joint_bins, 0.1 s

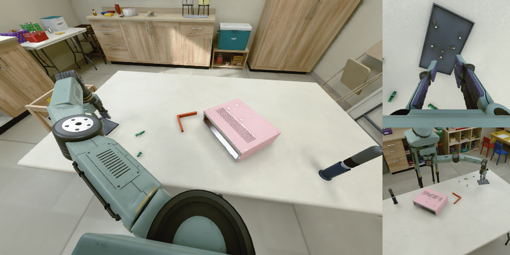R joints -68 98 108 31 68 84 -55, 673 570 61, 8 1 -100, 100 6 8, 36. Torso joints 607. Base. Camera 234 10 573, 65 9 -75, 13 -99 0

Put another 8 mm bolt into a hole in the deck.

127 128 127 130 130 128 151 76 128 128 128 128
